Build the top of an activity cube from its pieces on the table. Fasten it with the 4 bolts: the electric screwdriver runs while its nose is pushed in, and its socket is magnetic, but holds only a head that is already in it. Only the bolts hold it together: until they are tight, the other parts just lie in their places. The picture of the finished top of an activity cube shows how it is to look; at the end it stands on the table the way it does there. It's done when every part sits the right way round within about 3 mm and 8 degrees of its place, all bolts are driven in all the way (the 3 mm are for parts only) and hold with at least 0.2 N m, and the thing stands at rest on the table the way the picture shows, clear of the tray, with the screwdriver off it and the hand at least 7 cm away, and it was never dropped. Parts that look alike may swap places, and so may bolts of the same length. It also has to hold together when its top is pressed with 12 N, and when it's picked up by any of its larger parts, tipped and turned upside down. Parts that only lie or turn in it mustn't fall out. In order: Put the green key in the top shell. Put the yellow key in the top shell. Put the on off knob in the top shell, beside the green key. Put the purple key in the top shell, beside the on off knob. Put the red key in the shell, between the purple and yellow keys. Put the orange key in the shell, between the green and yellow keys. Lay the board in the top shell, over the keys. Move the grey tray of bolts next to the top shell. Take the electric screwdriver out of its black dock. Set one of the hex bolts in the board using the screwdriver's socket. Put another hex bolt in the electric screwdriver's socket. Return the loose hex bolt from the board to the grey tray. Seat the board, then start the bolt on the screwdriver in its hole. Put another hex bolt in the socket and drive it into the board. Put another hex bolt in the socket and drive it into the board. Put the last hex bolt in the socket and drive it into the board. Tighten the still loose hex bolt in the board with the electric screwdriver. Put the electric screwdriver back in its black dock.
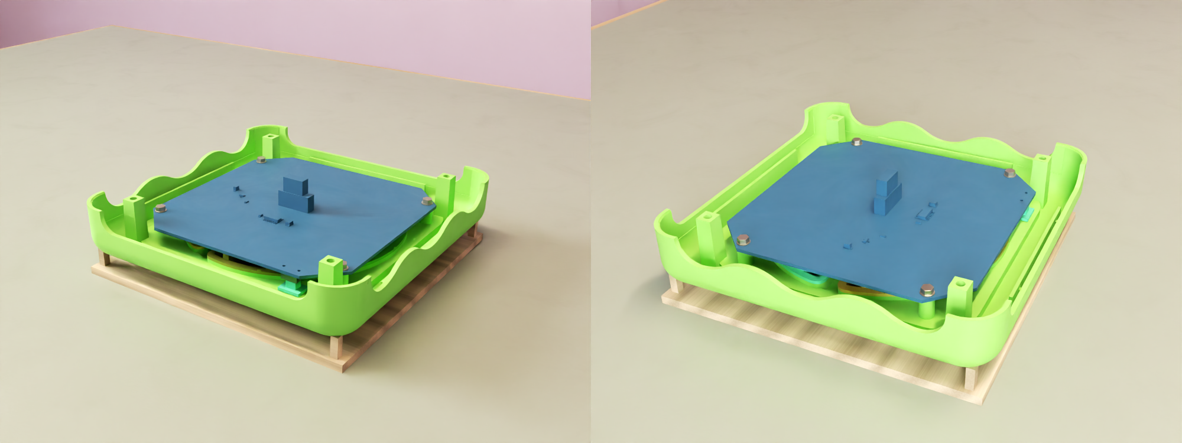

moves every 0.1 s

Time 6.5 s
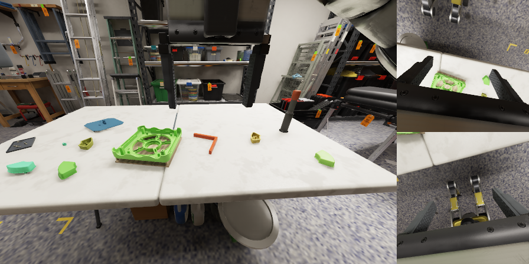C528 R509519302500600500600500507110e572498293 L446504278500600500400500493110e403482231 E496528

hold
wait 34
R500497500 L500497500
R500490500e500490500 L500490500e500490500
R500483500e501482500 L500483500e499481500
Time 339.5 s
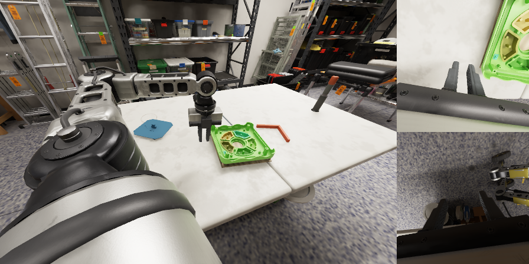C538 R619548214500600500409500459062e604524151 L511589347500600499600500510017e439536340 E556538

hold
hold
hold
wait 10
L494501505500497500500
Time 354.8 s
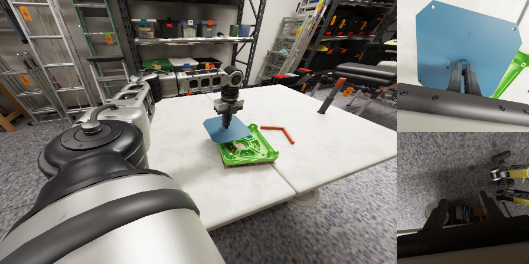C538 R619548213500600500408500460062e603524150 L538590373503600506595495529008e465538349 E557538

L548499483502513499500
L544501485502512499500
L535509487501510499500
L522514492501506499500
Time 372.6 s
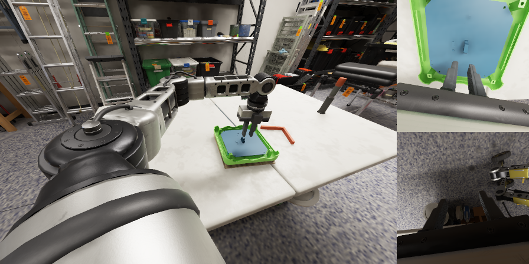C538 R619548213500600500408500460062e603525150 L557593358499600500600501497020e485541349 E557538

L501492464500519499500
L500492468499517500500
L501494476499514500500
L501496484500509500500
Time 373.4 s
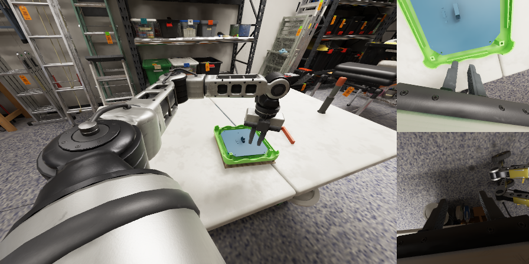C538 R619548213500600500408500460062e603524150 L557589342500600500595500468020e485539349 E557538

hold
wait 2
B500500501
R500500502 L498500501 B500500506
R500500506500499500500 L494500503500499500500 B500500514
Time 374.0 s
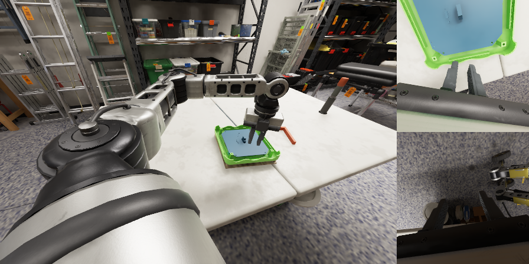C538 R619548213500600500408500460062e603524150 L556589343500600500595500468020e486539349 E557538

R500500511500497500500 L489500506500497500500 B500500522
R501500514500496500500 L487500507500496500500 B500500530
R501500515500497500500 L486500507500497500500 B500500537
R500500514500497500500 L486501506500497500500 B500500544
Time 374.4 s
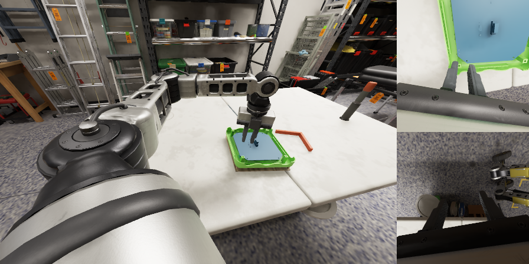C538 R619548219500600500410500456062e604524153 L551589345500600500596500473020e482539350 E557538

R500500513500497500500 L486501506500497500500 B500500550
R500500513500497500500 L487500506500497500500 B500500556
R500500513500497500500 L488500505500497500500 B500500561
R500500511500497500500 L488500504500497500500 B500500566
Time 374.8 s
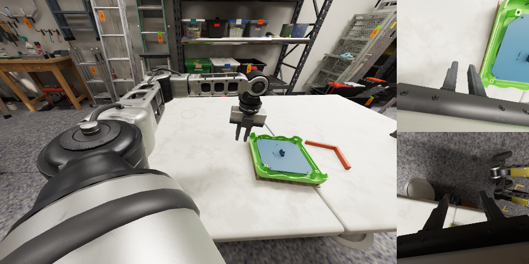C538 R619548225500600499413500452062e605523157 L545589348500600500597500478020e477539350 E557538

R499500510 L489500504500498500500 B500500571
R499500509500498499500 L490500504500498500500 B500500575
R500500509500498499500 L492500503 B500500577
R500500507500498500500 L494500502500499500500 B500500579
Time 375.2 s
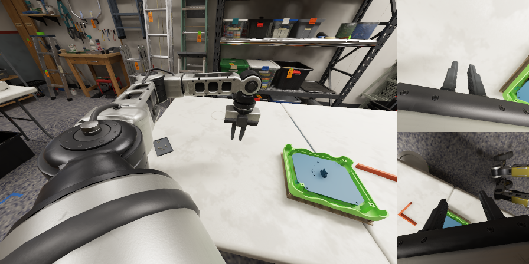C538 R619548229500600499414500449062e606522160 L541589349500600500598500480020e473539350 E557538

R500500505 L495500502500498501500 B500500581
R499500503500499500500 L495500502 B500500582
R499500502 B500500582
B500500581
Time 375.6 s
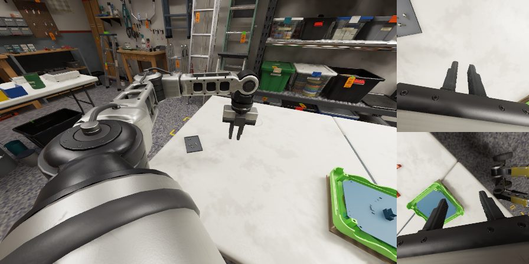C538 R619548230500600499415500448062e606522162 L540589350500600500598500482020e472539350 E557538

B500500579
R500500498 L502500499 B500500577
R500500496500501500500 L504500498500501500500 B500500574
R501500494 L505499498 B500500570
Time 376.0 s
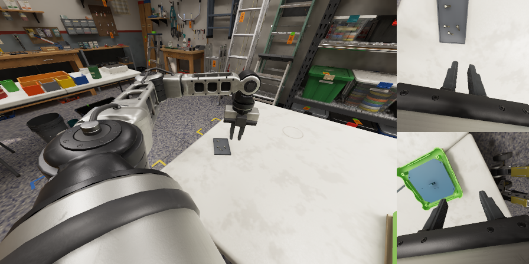C538 R619548229500600499414500449062e606522162 L541589349500600500598500481020e472539350 E557538

R501500493501501500500 L506499498500502500500 B500500566
R500500493501502500500 L508500497 B500500561
R500500492500503500500 L509500496500502500500e509497501 B500500555
R501500490e497498490 L511500496500502500500 B500500549
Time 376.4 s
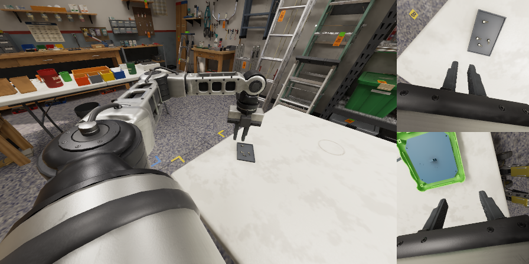C538 R619548226500600499413500451062e606523159 L544589348500600500598500478020e474538350 E557538

R501499488500502500500 L511500496500503500500 B500500543
R500500488500503500500 L512501495500503500500 B500500536
R500501487500503500500 L513501495500503500500 B500500528
R500500486500503500500 L514500494500503500500 B500500521
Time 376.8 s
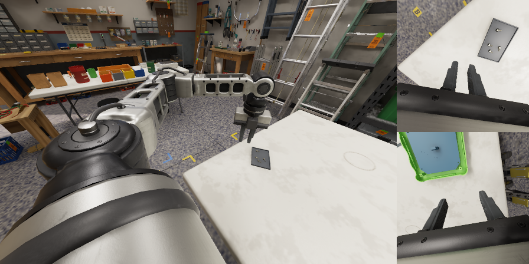C538 R619548220500600500411500455062e605523156 L550590346500600500597500474020e478538350 E557538

R499500486500504500500 L514499493500503500500 B500500513
R499500486500504500500 L514500493500503500500 B500500506
R500500486500503500500 L514500493500503500500
R500500488500502500500 L511500494500503500500
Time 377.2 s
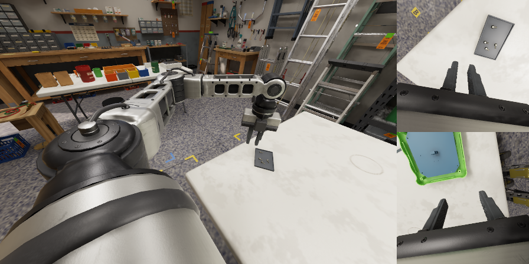C538 R619548214500600500409500459062e604524151 L556590343500600499595500469020e483538349 E557538

R499500493 L506500497
R499500497500501500500 L503500499500501500500
hold
hold
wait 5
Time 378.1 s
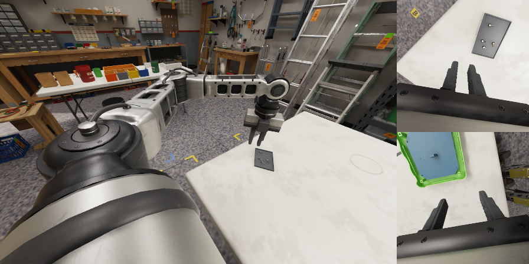C538 R619548213500600500408500461062e603525150 L557590342500600500595500468020e485538349 E557538

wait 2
L500500500500500500523
L507503503
L517508507500500500540
L528515511500501500538
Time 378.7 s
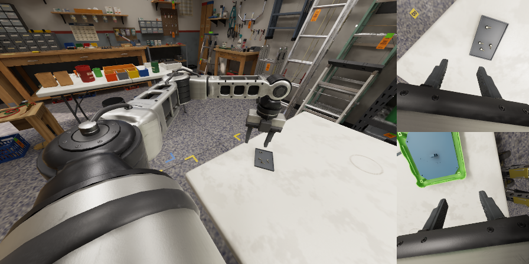C538 R619548213500600500408500461062e603525150 L561591344500600499595500468072e489539348 E557538

L537519515500501500527
L536518514
L528514511
L517508508
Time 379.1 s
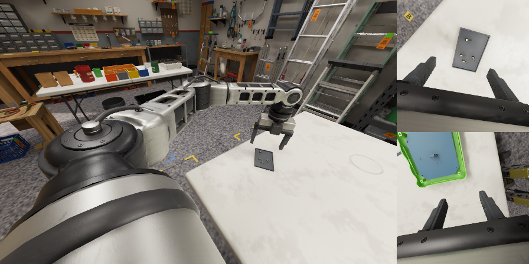C538 R619549213500600500408500460062e603525150 L575599349499600499594501467099e503542344 E557538

L507503503
hold
hold
hold
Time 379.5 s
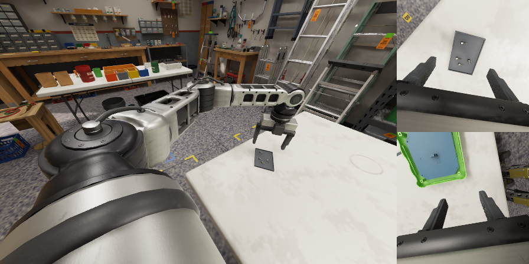C538 R619548213500600500408500460062e603525150 L577599350500600499594500467099e505543343 E557538

hold
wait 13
L500502500
L501510499
L502519498501501500500
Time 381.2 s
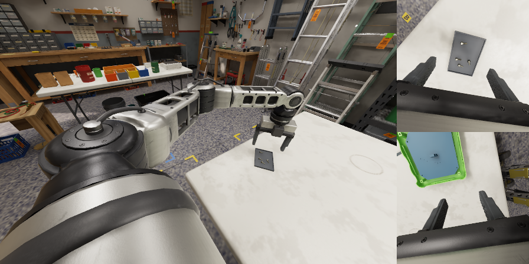C538 R619548213500600500408500461062e603525150 L577602350499600499594500467099e505544343 E557538

L503527497501502500500
L503530497e504510497
L502527498
L501521499
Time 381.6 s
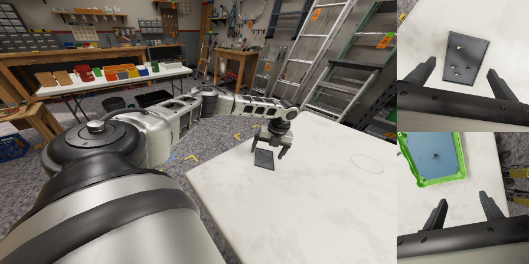C538 R619548213500600500408500461062e603524150 L578613349499600500594501465099e507547342 E557538

L500517499501501499500
L500514500
L500507500500500500500
L500502500
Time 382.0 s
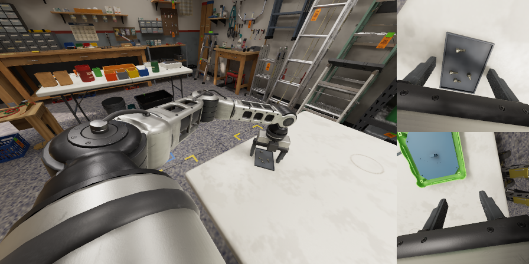C538 R619548213500600500408500460062e603524150 L578618349500600501594500465099e507550341 E557538

hold
hold
L500500500500500500494
hold
L500500500500500500494
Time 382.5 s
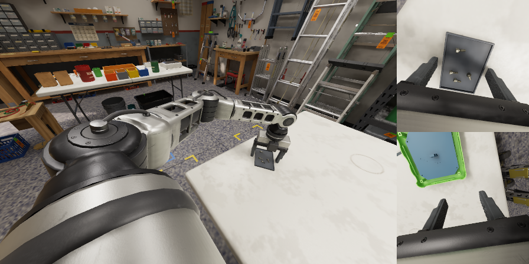C538 R619548213500600500408500460062e603524150 L578618349500600501594500465087e507550341 E557538

hold
L500500500500500500494
hold
L500500500500500500494
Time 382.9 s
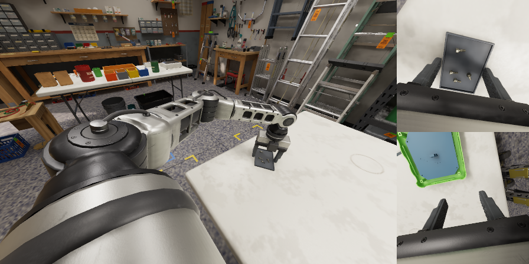C538 R619548213500600500408500461062e603524150 L578618349500600501594500465077e507550341 E557538

hold
L500500500500500500494
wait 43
L500493500
L500482500
L502466500
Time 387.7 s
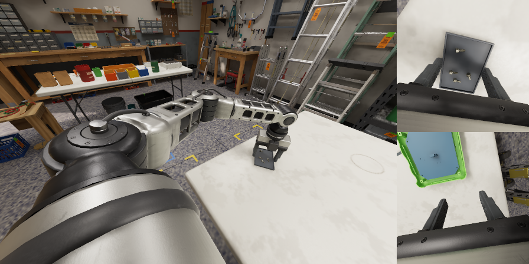C538 R619548213500600500408500461062e603524150 L578616348499600501594501465078e507549341 E557538

L502452500
L495448499
L487450496e484477509
Re500498499 L479454494
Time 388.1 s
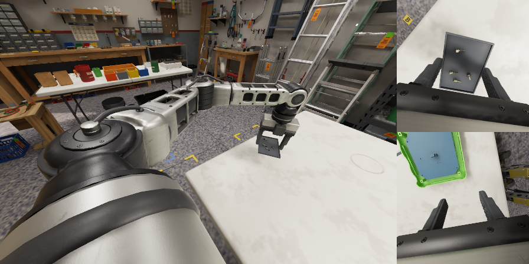C538 R619547213500600500408500461062e603524150 L575595348500600501594500465078e503539344 E557538

L473457493e473483510
L469458492
L467462491
L469459492
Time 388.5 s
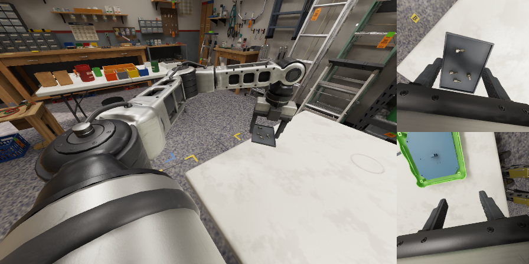C538 R619547213500600500408500461062e603524150 L563579345500600501594501465078e491534348 E557538

L468459492499500500500
L468459492e474485503
L468460491
L468461491
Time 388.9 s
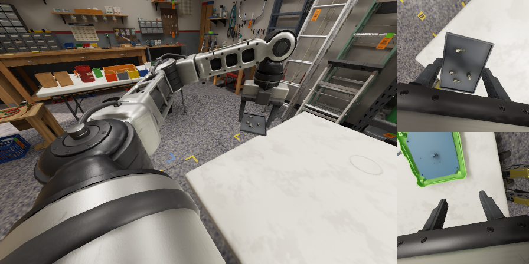C538 R619549213500600500408500460062e603525149 L549564341500600500594500465078e480530349 E557538

L469463493e476482498
L475467495e479478496
L482474495
L489484497
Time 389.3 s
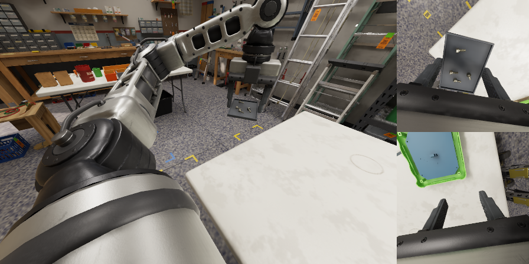C538 R619548213500600500408500461062e603525150 L537549338500600500594500465078e471522348 E557538

L496492499
hold
hold
hold
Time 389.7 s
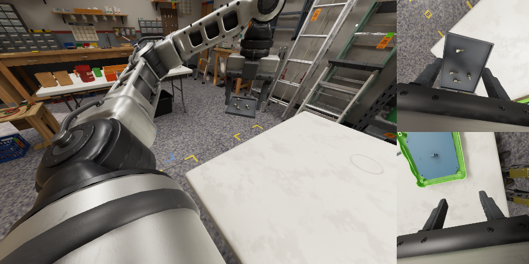C538 R619548213500600500408500460062e603525150 L536548338500600500594500465078e471522348 E557538

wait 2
B500500502
R500500502 L497497500 B500500506
R500500506500499500500 L493497502500498500500 B500500513
R500500510500497500500 L490497503500497500500 B500500521
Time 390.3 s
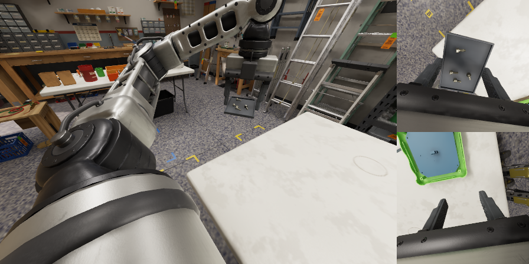C538 R619548214500600500408500460062e603524151 L535548339500600500594500466078e469522348 E557538

R500500512500496500500 L488497504500497500500 B500500529
R500500513500497500500 L487497504500497500500 B500500535
R500500513500497500500 L487497503500497500500 B500500541
R500500512500497500500 L487497503500497500500 B500500547
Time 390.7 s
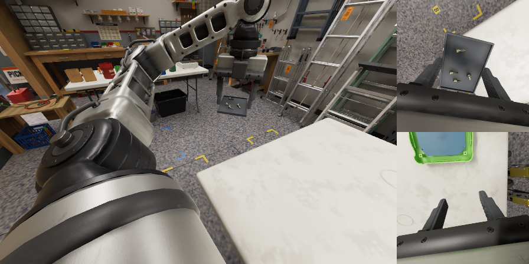C538 R619548219500600500411500455062e605524156 L530548340500600500596500470078e465524347 E557538

R500500512500497500500 L488497503500497500500 B500500553
R500499511500497500500 L489497503500498500500 B500500559
R500500511 L489497502500498500500 B500500564
R499500510501498499500 L489497502500497500500 B500500568
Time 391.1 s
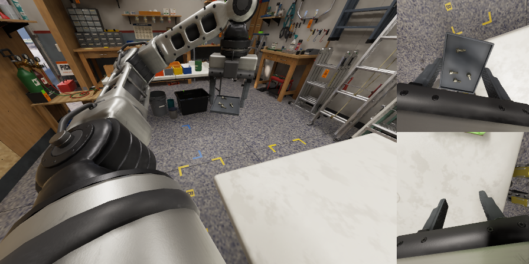C538 R619548225500600499412499452062e607523160 L525548342500600500597500474078e460525347 E557538

R499500508501498499500 L491497502 B500500572
R499499507500498500500 L492497501500498500500 B500500575
R500500507500498500500 L493497501 B500500578
R500500506 L494497501500499500500 B500500580
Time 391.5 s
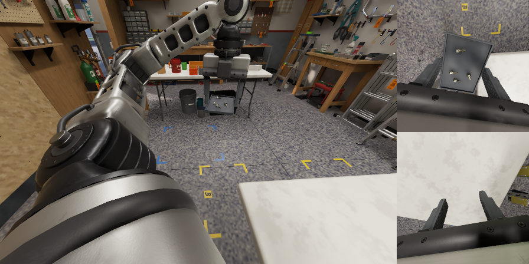C538 R619548228500600500414500449062e608523163 L521548343500600500597500477078e457526346 E557538

R499500504500499500500 L495496500500499500500e494497498 B500500581
R499500503500499500500 L496497500 B500500582
R500499502 L497497500500499500500 B500500583
R500499501 B500500583
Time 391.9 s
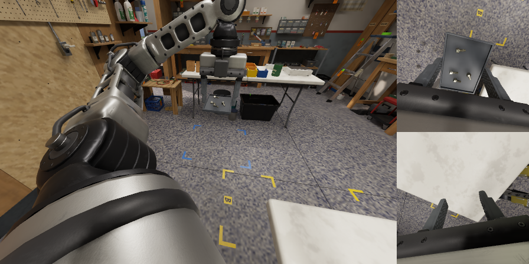C538 R619548230500600500415500448062e608522165 L519548343500600500598500479078e455525345 E557538

B500500581
R500500498 L501497499 B500500579
R500500496 L503497498500501500500 B500500577
R500500495 L504497498 B500500575
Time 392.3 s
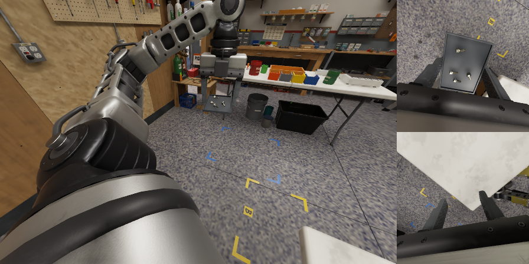C538 R619548230500600500415500448062e608522165 L520548343500600500598500478078e455525346 E557538

R500500495500501500500 L505497498500501500500 B500500571
R500500494500502500500 L505497499500501500500 B500500567
R500500492 L507497498500502500500 B500500562
R500500491500502500500 L508496497500502500500 B500500557
